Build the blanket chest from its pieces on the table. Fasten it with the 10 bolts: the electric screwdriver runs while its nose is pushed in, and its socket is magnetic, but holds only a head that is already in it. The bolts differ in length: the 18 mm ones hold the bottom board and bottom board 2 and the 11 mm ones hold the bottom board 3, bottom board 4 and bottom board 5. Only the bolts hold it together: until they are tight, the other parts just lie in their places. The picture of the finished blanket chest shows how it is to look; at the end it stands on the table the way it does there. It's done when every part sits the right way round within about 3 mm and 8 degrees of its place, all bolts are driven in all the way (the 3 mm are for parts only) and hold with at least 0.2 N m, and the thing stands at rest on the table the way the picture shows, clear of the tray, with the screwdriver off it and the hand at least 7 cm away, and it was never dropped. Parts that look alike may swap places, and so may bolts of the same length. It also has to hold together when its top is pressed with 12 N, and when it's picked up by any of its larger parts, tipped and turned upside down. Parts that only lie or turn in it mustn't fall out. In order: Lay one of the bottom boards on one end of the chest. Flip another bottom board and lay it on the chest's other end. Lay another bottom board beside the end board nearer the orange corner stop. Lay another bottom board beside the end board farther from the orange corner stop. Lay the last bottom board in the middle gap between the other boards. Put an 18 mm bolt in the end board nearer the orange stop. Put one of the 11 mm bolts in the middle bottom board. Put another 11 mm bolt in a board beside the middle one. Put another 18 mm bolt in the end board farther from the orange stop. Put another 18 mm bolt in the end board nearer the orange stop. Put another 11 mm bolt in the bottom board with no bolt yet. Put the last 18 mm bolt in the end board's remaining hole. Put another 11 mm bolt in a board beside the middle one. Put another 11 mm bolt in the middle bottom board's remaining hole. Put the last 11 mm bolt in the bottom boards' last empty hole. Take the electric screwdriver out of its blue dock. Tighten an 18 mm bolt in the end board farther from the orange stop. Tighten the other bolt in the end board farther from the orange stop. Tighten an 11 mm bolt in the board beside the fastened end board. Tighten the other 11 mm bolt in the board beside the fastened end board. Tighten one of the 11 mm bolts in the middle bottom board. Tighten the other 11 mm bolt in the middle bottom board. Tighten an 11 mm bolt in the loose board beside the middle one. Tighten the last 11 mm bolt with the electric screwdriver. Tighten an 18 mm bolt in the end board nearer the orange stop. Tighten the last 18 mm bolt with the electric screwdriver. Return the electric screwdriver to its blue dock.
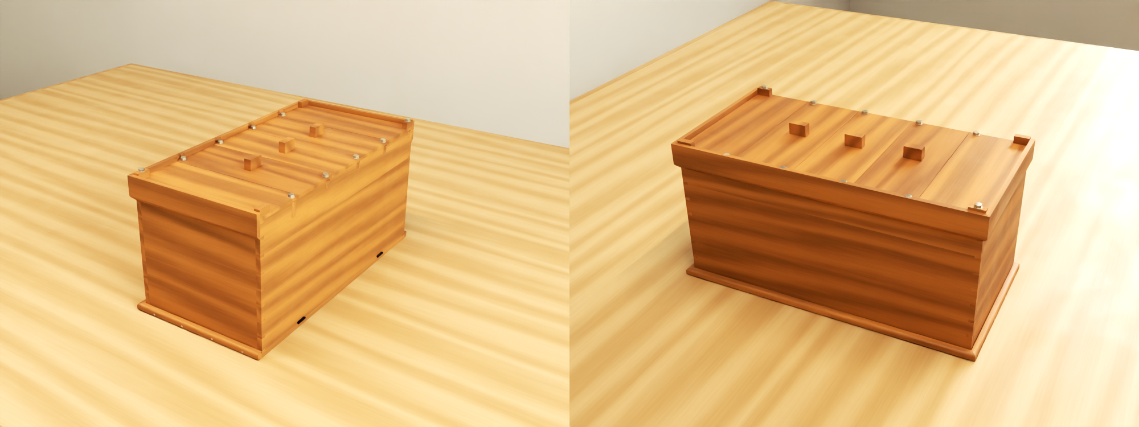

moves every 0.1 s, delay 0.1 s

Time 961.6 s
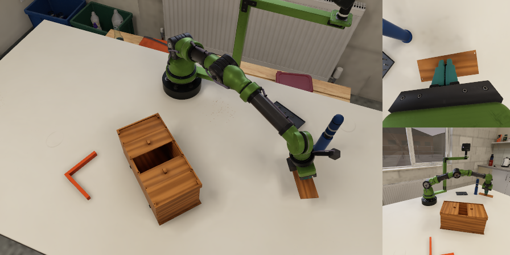C555 R595725365537593504506501400007e525664423

R470458501501513503500
R465463502501513503500
R459468502501512503500
R455475503501512503500
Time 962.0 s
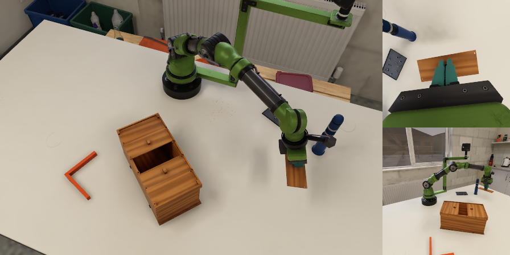C555 R582707365533594498487503401007e517648429

R452482503501513503500
R449488504501513503500e473476518
R447493504501512502500
R447497503501512502500
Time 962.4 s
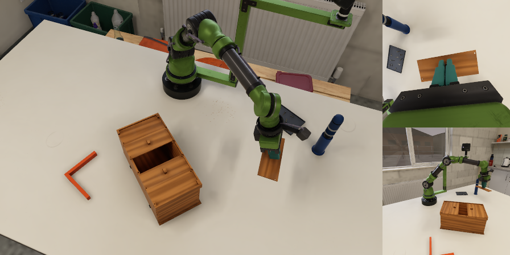C555 R561698366529596493468503405007e506636438

R447500503501513502500
R447500503500513502500
R447500503500512502500
R447500503500512501500
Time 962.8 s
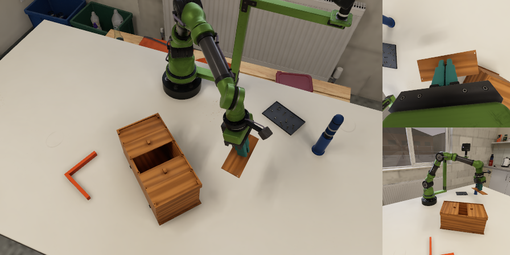C555 R537697367525596488450502414007e497628447

R447500503500513501500
R447501504500513501500
R447501503499513501500
R447501503499513501500
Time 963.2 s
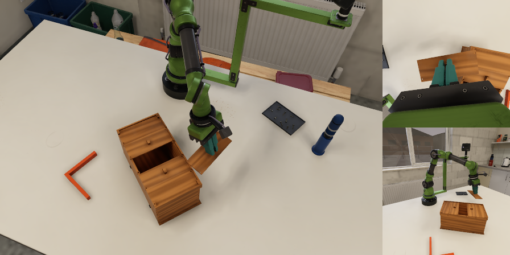C555 R514697369521596484434501425007e491625454

R447501503499512501500
R448504503499512500500
R450508503499513500500
R457514503499511500500
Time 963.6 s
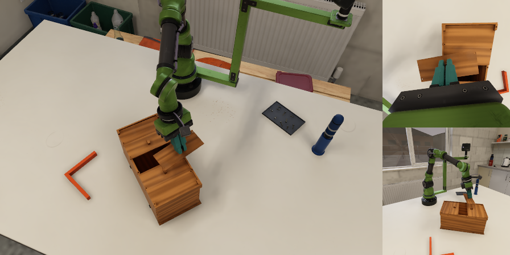C555 R493698370517596479422500437007e487623458

R467518503499509501500
R478518502500507501500
R488514501500504500500
R495509500
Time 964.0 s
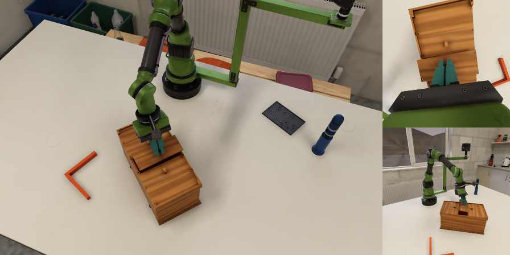C555 R475705371513596475413499451007e484624457

hold
R500501500
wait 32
R500501500
R500503500
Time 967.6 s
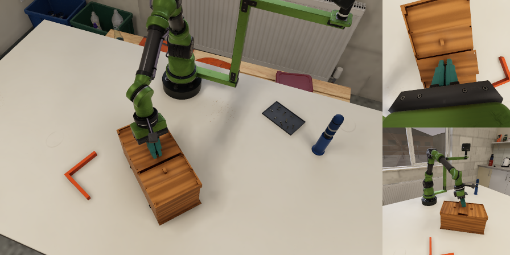C555 R474708371513596475412499452007e484624456

R500505499
R500506499
R501505499
R501503499
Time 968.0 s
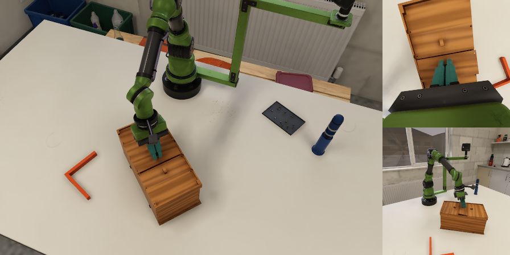C555 R474710371513596475412499452007e483624455

R501502498
R501501498
R501501499499500500500
R501501499497500499500
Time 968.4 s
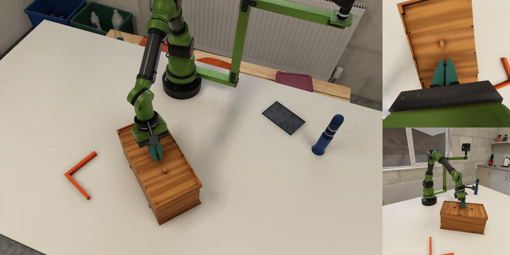C555 R474710370513596475412499452007e483625454

R501501499496500498500
R501502499495500498500
R501502499495500498500
R501502500495500498500
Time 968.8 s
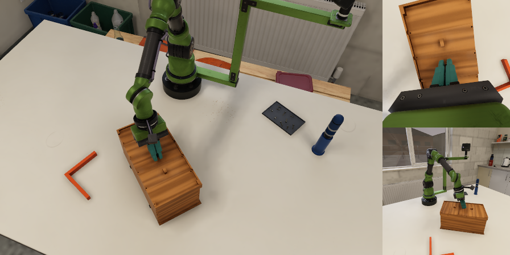C555 R474711370515594470412499452007e483624456

R501502500496500498500
R502501501
R502501502499500499500
hold
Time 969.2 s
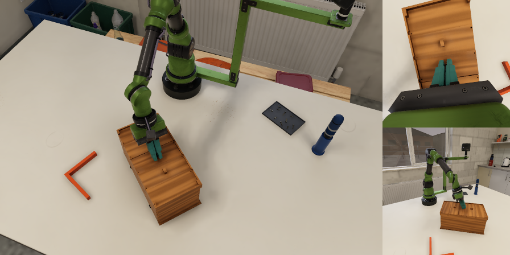C555 R474711371518592465412499452007e482623458

R502501502500500500517
hold
hold
R501501501501500499500
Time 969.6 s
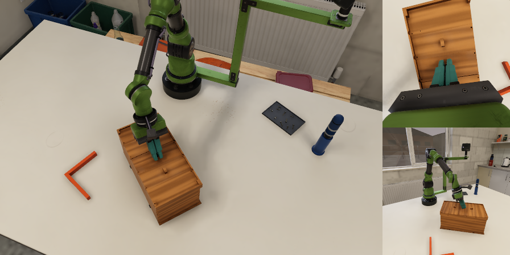C555 R474711371518592464412498452007e482623459

hold
hold
hold
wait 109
R500498500
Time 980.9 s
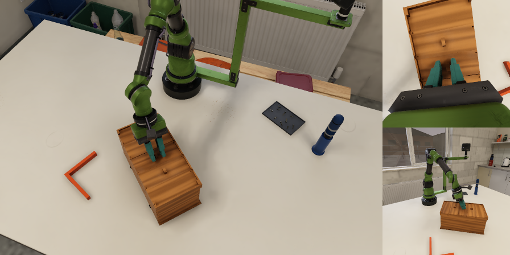C555 R475711371519592465412499452024e482623458

R500494500
R500490500
R503486502500498501500
R509482504500494503500
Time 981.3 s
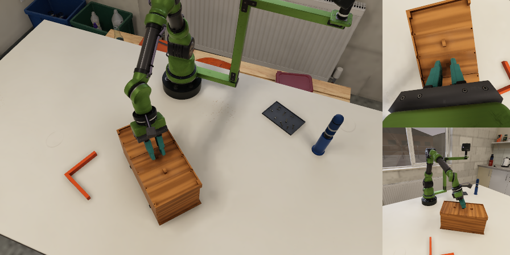C555 R475708371519592465412499452024e483623459

R517480507499488506486
R526482511499483508500
R536487515499478509500
R543492519499475510500
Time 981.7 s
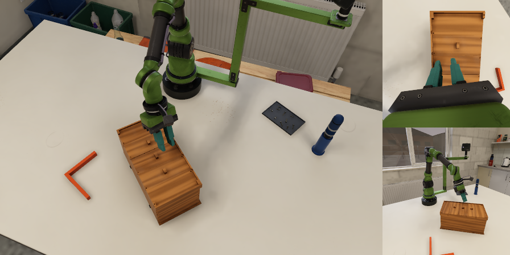C555 R484700375517593467425490435024e486621466

R547496522500474510500
R548498522500473510500
R548500521500473510500
R547501521500473509500
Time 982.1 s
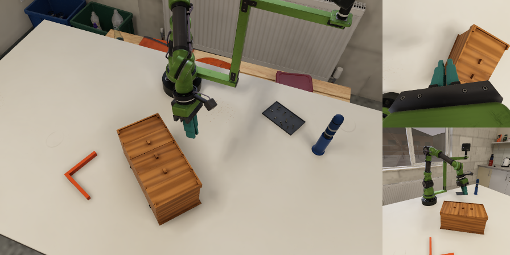C555 R505698385514595472459480411009e490619474

R547500521500473508500
R548500520500473508500
R549500520500472508500
R549500521501472508500
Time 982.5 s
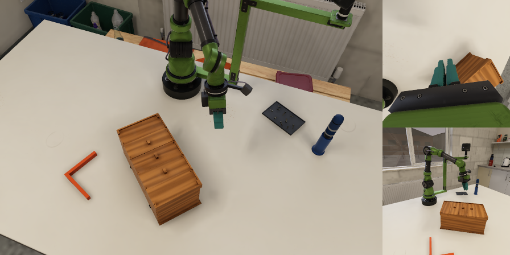C555 R526698394511597477502477403009e493619477

R548501521501473507500
R548501521501473507500
R549501522501472507500
R549500522501472506500
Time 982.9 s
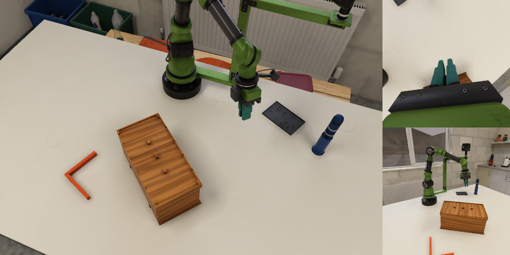C555 R547699404508598483544481412009e496619473

R548500521502472505500
R548500521502472505500
R547502522502472505500
R546505521502472504500
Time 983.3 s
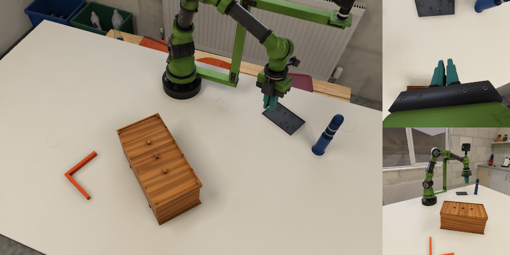C555 R568699414506599488579488439009e502622464

R545511519502472504500
R542519518503472504500
R536528517503472503500
R529536513503472502500
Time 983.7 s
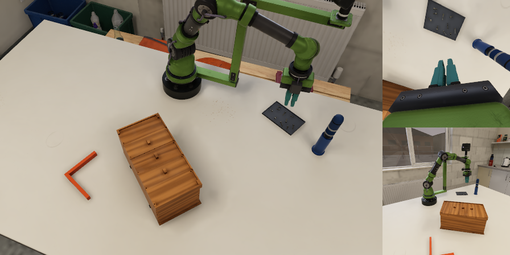C555 R587705422503600494597496478009e513629453

R522539510503474502500e521522478
R514538507502478501500
R508533504502484501500
R504523502501490501500
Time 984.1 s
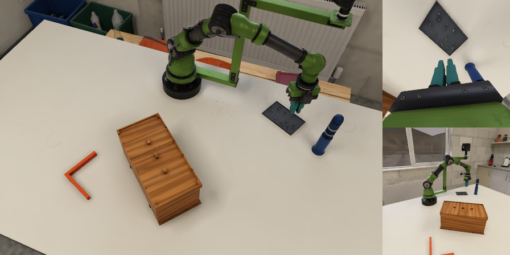C555 R596722427501600499599499514009e523638445

R501513501500495500500
R500506500
hold
hold
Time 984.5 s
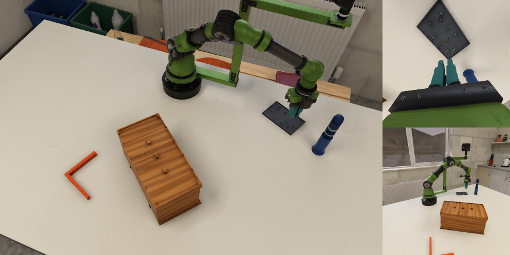C555 R596727427500600499598500521009e525641442

hold
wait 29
R500499500500502500500
R501500499500505500500e499503495
R503504497499510500500
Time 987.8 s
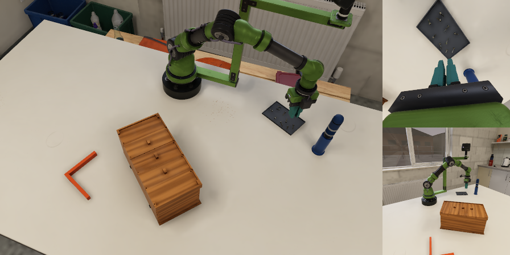C555 R596727427500600499598500519009e525641442

R505511494498516500500e506509494
R507519493497521501500e509515490
R508524493497524500500e511519488
R507525496497521500500e510518489
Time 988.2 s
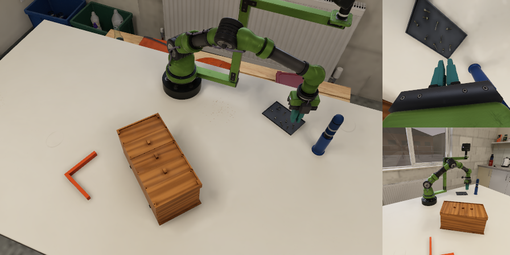C555 R599733424499600496600501492009e528645439

R506523498497517500500e508516491
R504517500498510499500
R503511502499505499500e502508495
hold
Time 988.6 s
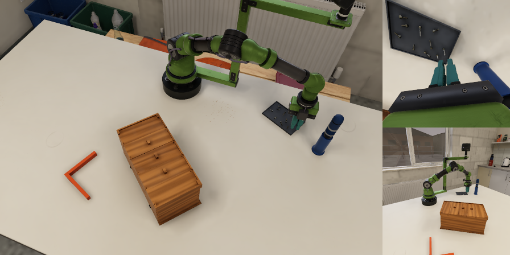C555 R601742424498600493596499471009e531652435

R500501500
hold
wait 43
R500501502
R501502505
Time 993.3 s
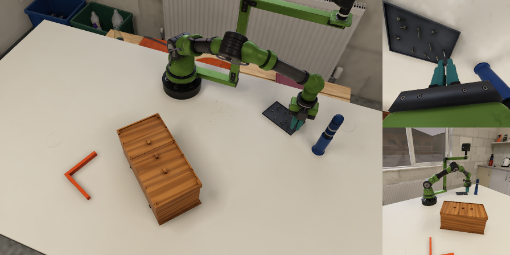C555 R601743424499600493595499470009e532653434

R503503509500499500500
R504506514e504506498
R504508517500499500500e503509495
R503509515500499500500e503510494
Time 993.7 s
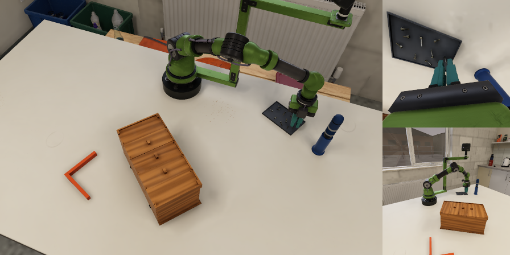C555 R603745429499600493596499471009e533654434

R503508511
R502508506
R501507502e502506497
R500506500
